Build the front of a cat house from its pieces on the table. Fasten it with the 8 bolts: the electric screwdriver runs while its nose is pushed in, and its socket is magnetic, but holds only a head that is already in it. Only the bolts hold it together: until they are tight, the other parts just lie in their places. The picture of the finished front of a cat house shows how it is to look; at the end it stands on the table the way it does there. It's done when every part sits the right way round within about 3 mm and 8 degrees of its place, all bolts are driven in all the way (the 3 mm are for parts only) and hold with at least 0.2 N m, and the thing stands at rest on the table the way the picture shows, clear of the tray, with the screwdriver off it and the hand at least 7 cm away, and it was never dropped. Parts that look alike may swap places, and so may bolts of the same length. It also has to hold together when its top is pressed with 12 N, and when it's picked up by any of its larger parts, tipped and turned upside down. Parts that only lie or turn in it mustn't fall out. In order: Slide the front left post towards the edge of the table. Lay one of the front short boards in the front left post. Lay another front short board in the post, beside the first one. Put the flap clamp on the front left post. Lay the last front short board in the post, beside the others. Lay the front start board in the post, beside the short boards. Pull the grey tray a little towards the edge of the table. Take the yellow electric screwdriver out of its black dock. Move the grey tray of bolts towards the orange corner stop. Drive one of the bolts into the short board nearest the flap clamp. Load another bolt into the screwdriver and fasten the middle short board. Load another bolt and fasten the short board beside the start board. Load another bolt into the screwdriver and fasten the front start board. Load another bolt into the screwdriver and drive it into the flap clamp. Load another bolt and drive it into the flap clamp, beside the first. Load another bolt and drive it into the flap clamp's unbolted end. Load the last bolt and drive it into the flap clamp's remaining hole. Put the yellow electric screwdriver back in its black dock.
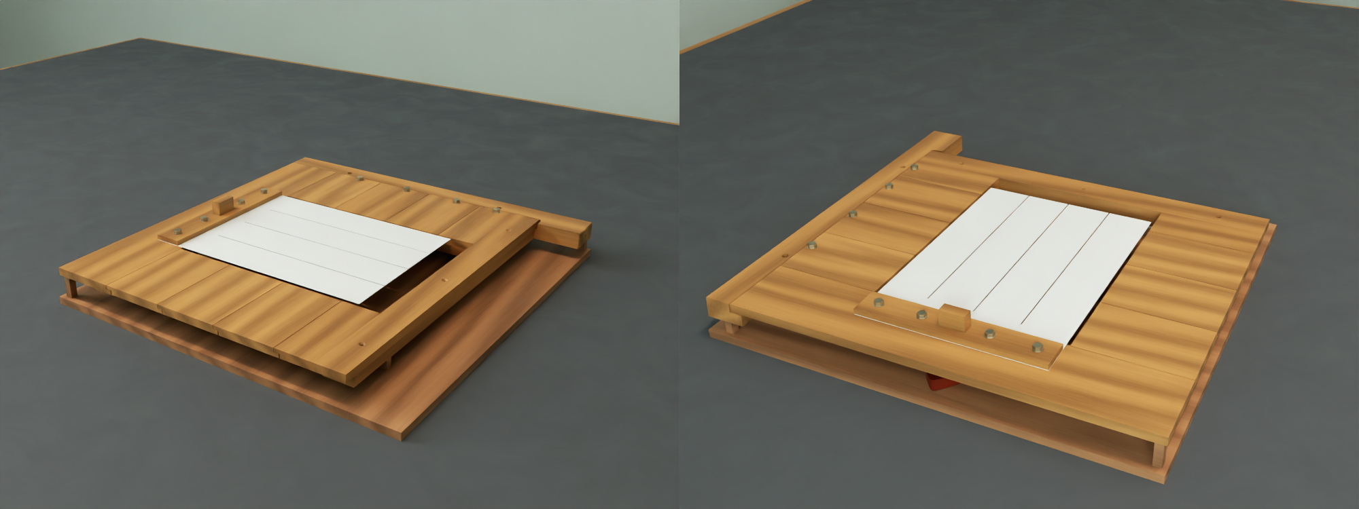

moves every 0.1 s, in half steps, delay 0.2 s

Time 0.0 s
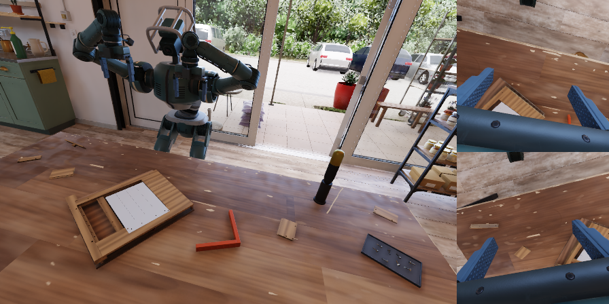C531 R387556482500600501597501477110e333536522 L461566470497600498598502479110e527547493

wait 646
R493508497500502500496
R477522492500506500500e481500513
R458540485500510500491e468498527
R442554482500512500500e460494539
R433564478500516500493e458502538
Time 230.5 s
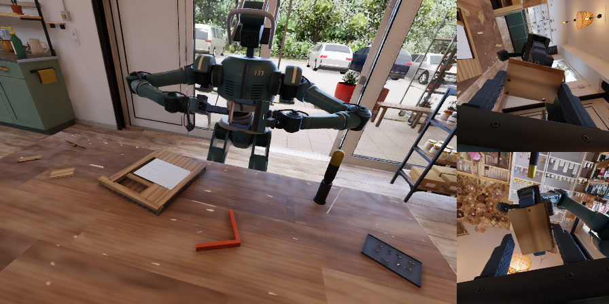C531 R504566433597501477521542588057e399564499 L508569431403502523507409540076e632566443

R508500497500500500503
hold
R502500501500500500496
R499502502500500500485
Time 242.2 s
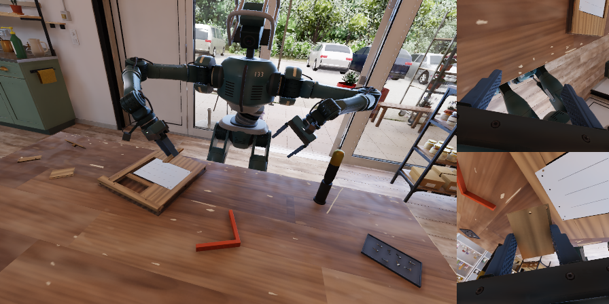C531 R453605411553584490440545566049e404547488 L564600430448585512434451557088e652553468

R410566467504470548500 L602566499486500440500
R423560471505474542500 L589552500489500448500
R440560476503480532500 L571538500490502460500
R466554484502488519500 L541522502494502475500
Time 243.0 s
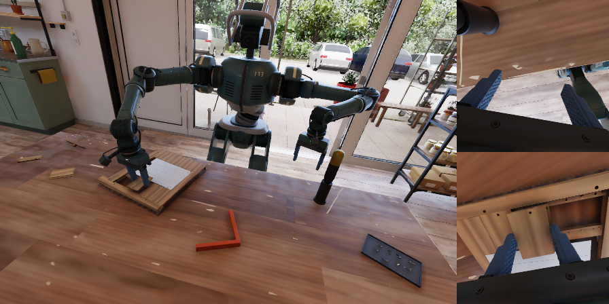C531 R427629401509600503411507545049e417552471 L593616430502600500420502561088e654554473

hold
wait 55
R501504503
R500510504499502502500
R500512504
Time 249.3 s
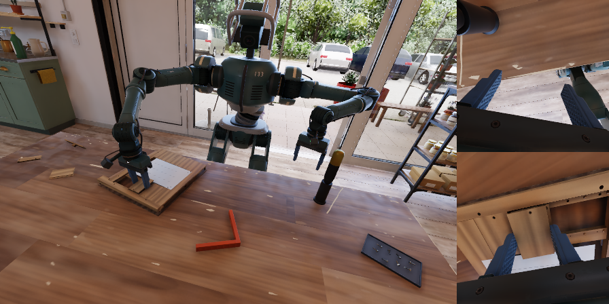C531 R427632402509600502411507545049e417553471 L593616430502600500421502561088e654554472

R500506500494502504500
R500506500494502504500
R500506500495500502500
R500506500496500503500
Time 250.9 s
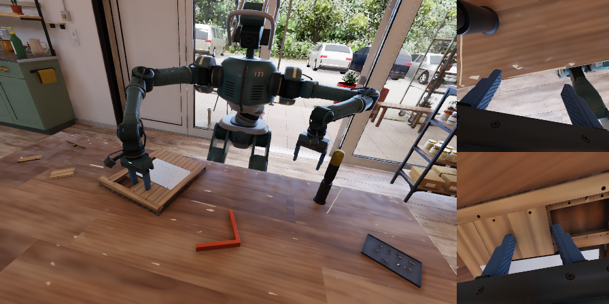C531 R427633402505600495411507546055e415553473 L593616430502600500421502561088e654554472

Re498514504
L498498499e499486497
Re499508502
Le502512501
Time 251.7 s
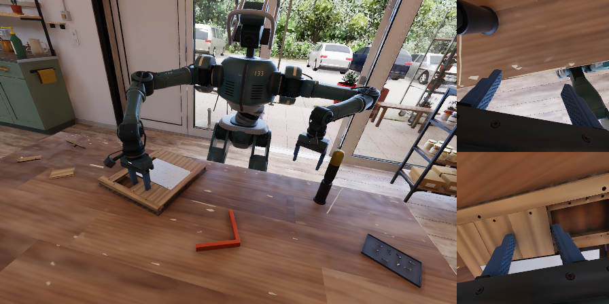C531 R427633401505600495411507546055e414557474 L593616431502600500421502561088e654553472

hold
hold
hold
hold
hold
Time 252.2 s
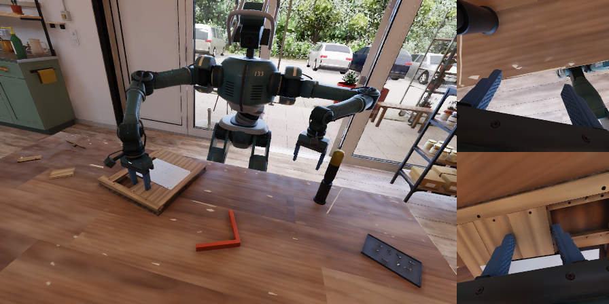C531 R427633402505600496411507546056e414557474 L593616431502600500421502561088e654553472

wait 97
R500490500
R499472502501502498496
R492454518508518497500
R485448542517540497494
R475462563526560497500
R468482578532574497494e477482529
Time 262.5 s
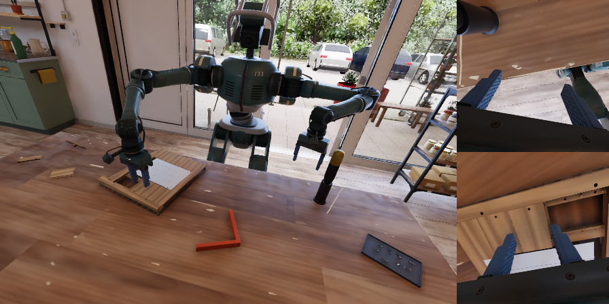C531 R426629403506600497414506550051e413555475 L593616430502600500421502561088e654553472

R464496587538580500500
R461498588539582503494
R464496587540580508500
R464496587542578513495
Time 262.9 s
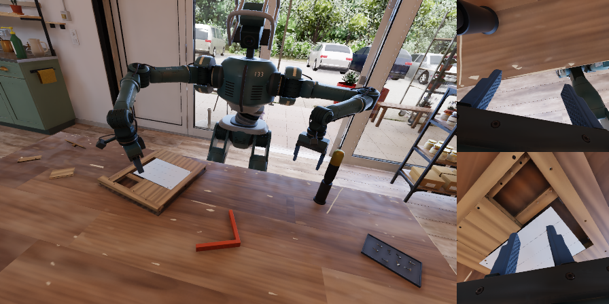C531 R420623418510598515449492585040e408551481 L593616431502600500421502561088e654554472

R466494581543574518500
R469494576542568520497
R475496563536556517500
R482498547526542515500
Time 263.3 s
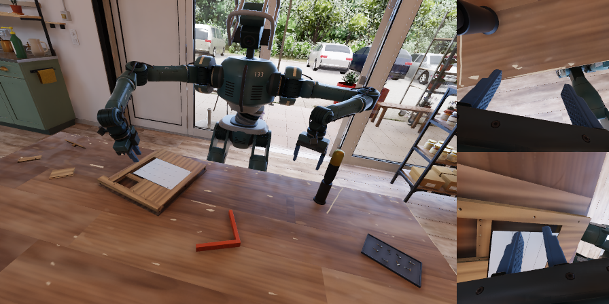C531 R414623434516593533496467594029e403550488 L593616431502600500421502561088e654554472

R490500526515524509500
R497500512
hold
hold
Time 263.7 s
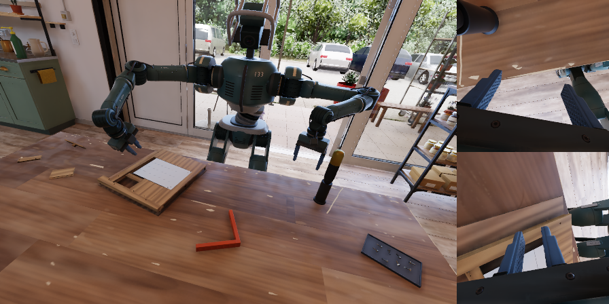C531 R409621446520586547536449578026e402551491 L593616431502600500421502561088e654554472

hold
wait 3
B500498500
B500494500
B500490500
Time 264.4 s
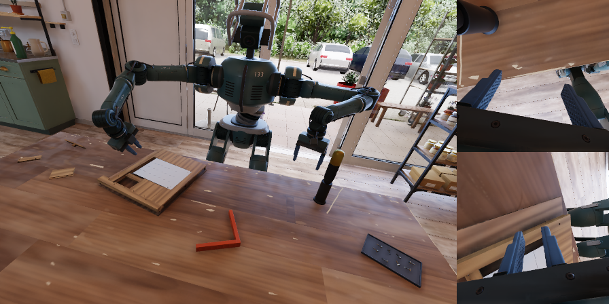C531 R409622446520586547536448578026e402551491 L593616431502600500421502561088e654554472

B500486500
B500483500
B500479500
B500476499
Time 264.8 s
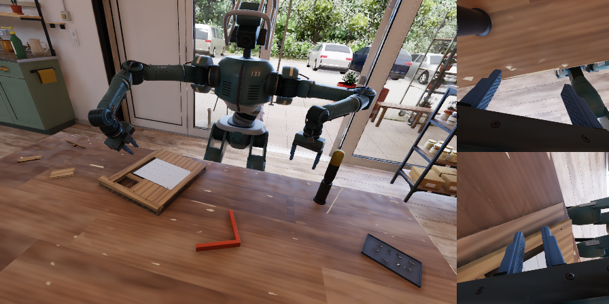C531 R405622447520586547536448578026e398551491 L589616432502600500421502561088e650554473

B500473499
B501471499
B501468500
B500465500
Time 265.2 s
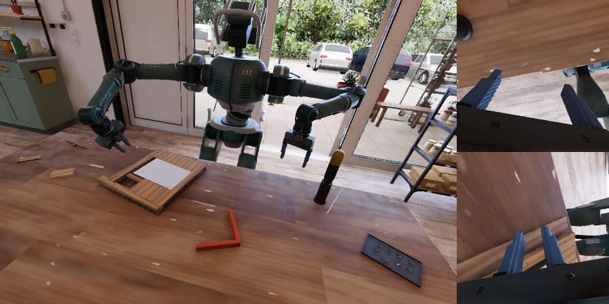C531 R395622450520586547536448578026e389551494 L578616434502600500421502561088e641554475

B500464500
B500462499
B501461499
B500460499
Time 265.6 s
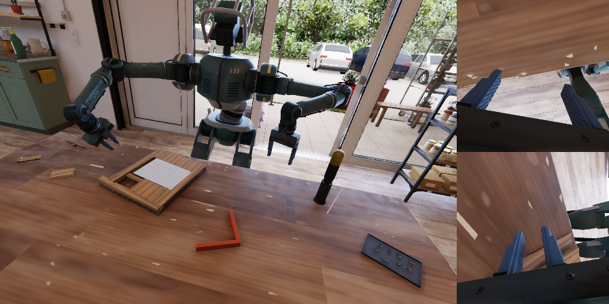C531 R380622453521586547536448578026e375551497 L564616437502600500421502561088e627554478

B500461500
B500461500
B501460500
B501460499
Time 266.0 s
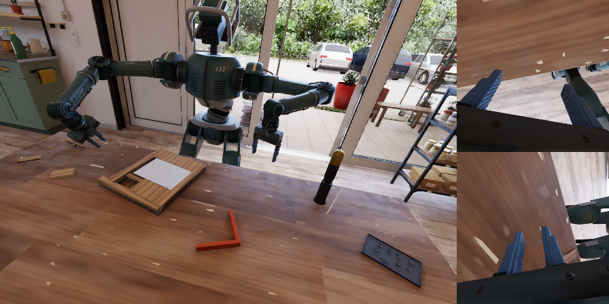C531 R364622457521586547536448578026e359551501 L548616441502600500421502561088e611554482

B500461499
R500500500 B500464499
B500466500
B500467500
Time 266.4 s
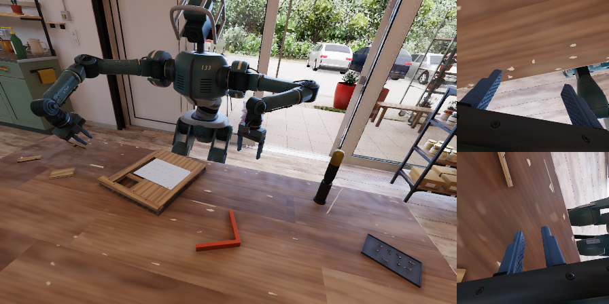C531 R348622461521586547536448578026e342551505 L531616444502600500421502561088e594554485

B500469500
B501472499
B501475499
B500477500
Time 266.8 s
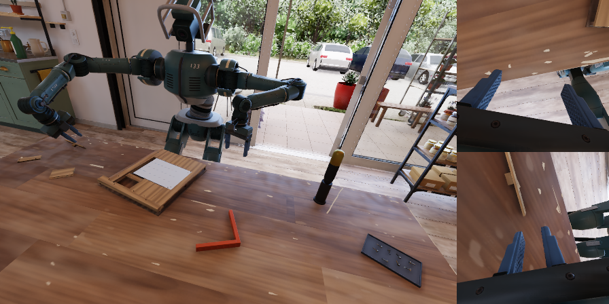C531 R334622464521586547536448578026e329551508 L518616447502600500421502561088e581554488

B500481500
B500485500
B500489500
B500492500
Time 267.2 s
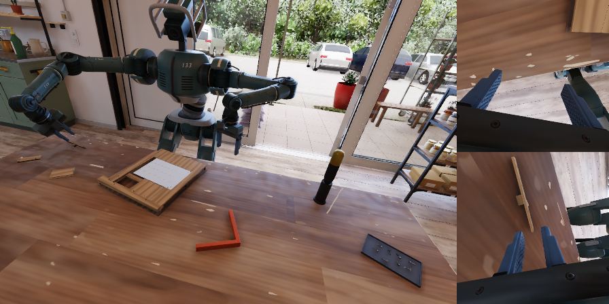C531 R325622467521586547536448578026e319551511 L509616449502600500421502561088e571554490

hold
hold
hold
hold
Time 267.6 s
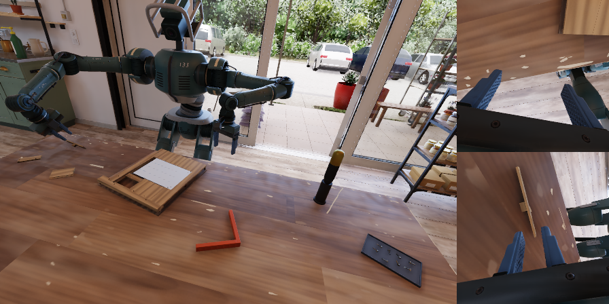C531 R323622467521586547536448578026e316551511 L506616450502600500421502561088e568554491

hold
hold
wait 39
R502502501500500500496
R506516505
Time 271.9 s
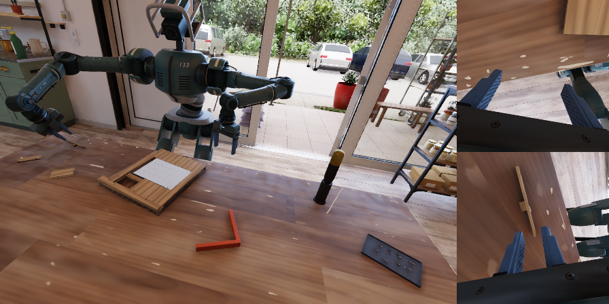C531 R323622467521586547536448578026e316551511 L506616450502600500421502561088e568554491

R515534511500500500494
R519548516
R523550517498500499500
R517542517
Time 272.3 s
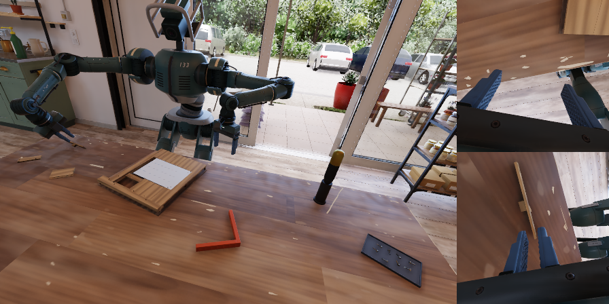C531 R325626469521586547536448578016e315552512 L506616450502600500421502561088e568554491

R511530514500500500497
R505520509
R503516508
R503514508
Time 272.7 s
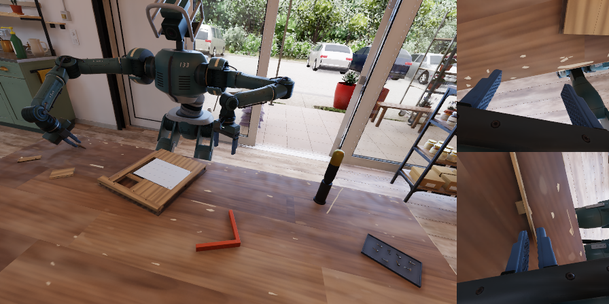C531 R328634472521586547536449578013e315555513 L506616450502600500421502561088e568554491

R501512507
R501506503
R500502500498500499503
R500500500498500499487
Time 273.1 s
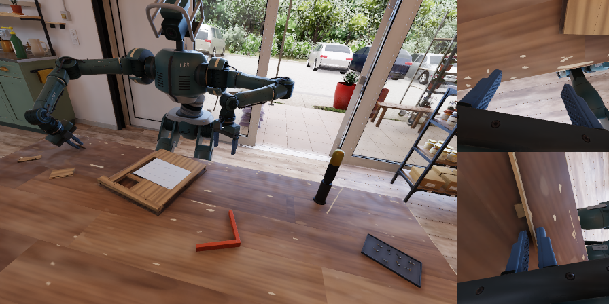C531 R329637473521586547536448578013e315556513 L506616450502600500421502561088e568554491

hold
hold
hold
hold
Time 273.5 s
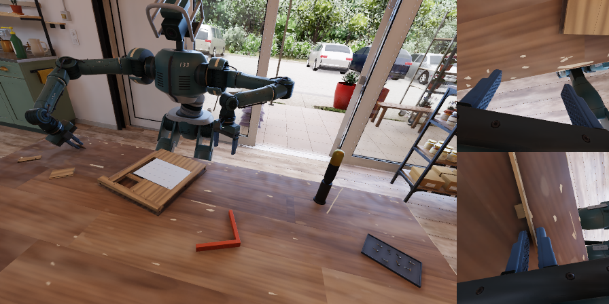C531 R329637473521586546536449578008e314556514 L506616450502600500421502561088e568554491

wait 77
L500500500500500500495
R500486500 L486498498500496504500
R502468501 L460494495499490513488
R505444498500498500500 L430488494498482523500
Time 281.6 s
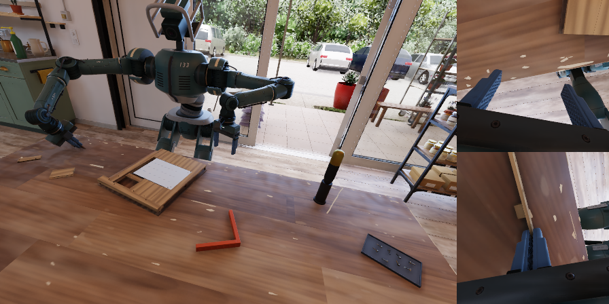C531 R329637473521586546536449578003e314556514 L506616450502600500421502561087e568554491

R508424497499494497500 L404482493501474531492
R526416492493484488500 L389478492503470537500
R550424488484472477500 L383476491502470538491
R575444482478456467500 L384476492504472539500
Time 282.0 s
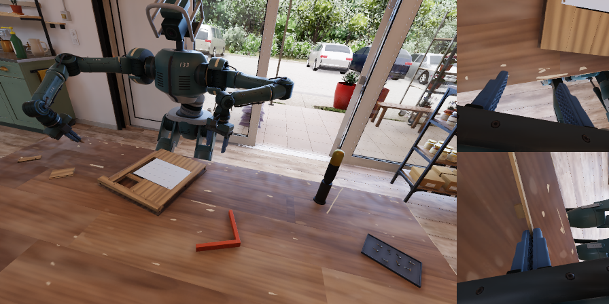C531 R330626473521586546534449579003e313552517 L494614449488599498415490551067e565553486

R594466478470444460500e502490496 L385474490505472540492e470498455
R606480477463438456500 L386474489510472540500
R609486480459436456500 L388476489510474540491
R611488479458434458500 L392480491512474541500
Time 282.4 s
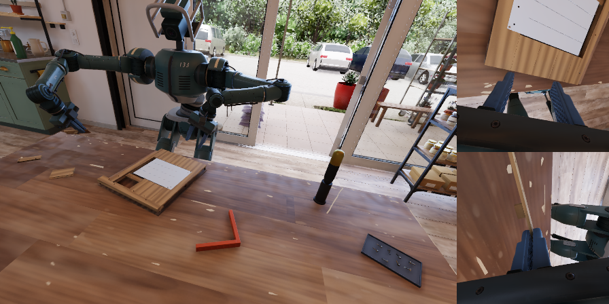C531 R343614470527588539498459591003e313549518 L470610447461592496412465532051e560554476

R616486475455434459500 L392478491514474542492e462512458
R614486469453436463500e514508469 L396478491516476541500
R612486469450436465500 L396476491516478541496
R612484469449436467500 L408478494514482535500
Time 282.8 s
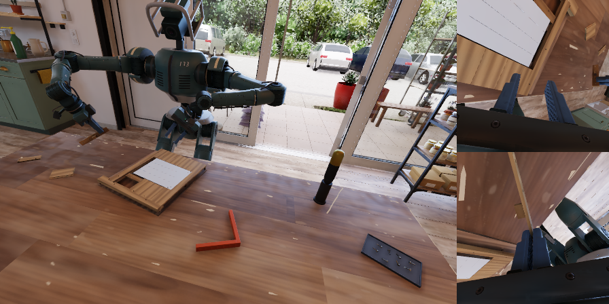C531 R366612465538588528448495585003e314550515 L447606446438578494422439511034e552556466

R613482471448436469500 L425480496511488527500
R613482471447436473500 L451486497508492517500
R608484471446438475500 L481494498503496508500
R596486474450448479500
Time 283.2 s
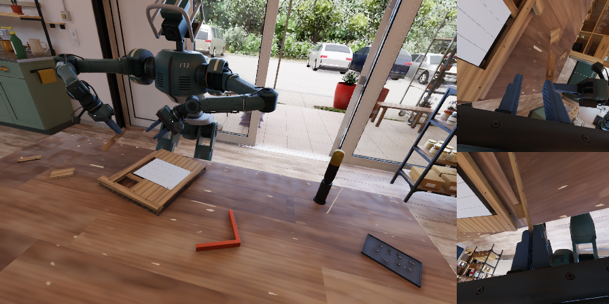C531 R390608459548586517419536546003e318553507 L427602445421561493439421495030e542561459

R575488482459460483500
R546492491474474490500 L500502500
hold
R503500499496498498500
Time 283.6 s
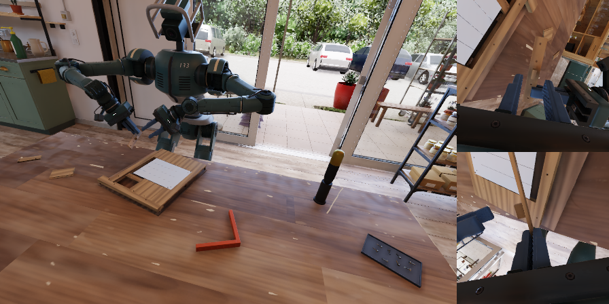C531 R409605453556582507418557497003e324556499 L424601445419559492442419493030e541562458

R498500499
hold
hold
hold
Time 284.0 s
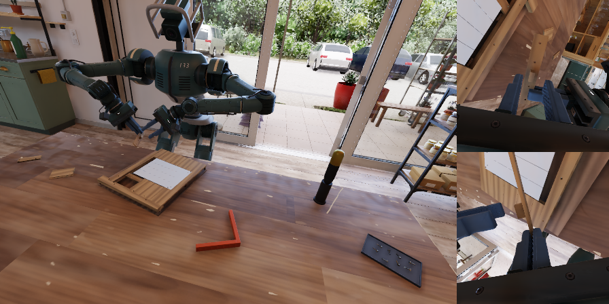C531 R412605453558581506419558490003e324557498 L424601445419559492442419493030e541562458

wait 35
L497502501500500500492
L487510500e486498491
L478518501501500498495
L478518501
